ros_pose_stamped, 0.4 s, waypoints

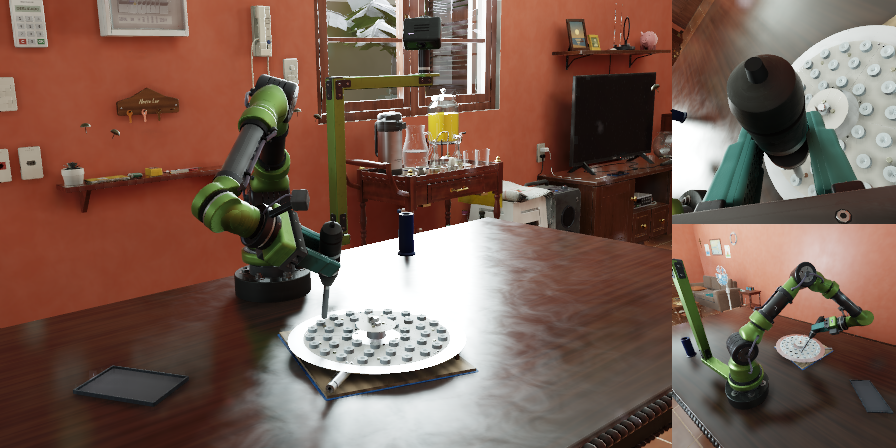R 381 -131 935, 6 86 -50, 77 -36 -52, 36. Camera 1256 -786 1228, -77 60 -21, 62 79 -3
pose: {position: {x: 0.3809, y: -0.1311, z: 0.9353}, orientation: {x: -0.789, y: -0.356, z: -0.239, w: 0.440}}
gripper: {position: 0.0362}

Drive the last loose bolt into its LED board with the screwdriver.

pose: {position: {x: 0.3975, y: -0.1436, z: 0.9165}, orientation: {x: -0.806, y: -0.299, z: -0.210, w: 0.466}}
gripper: {position: 0.0266}
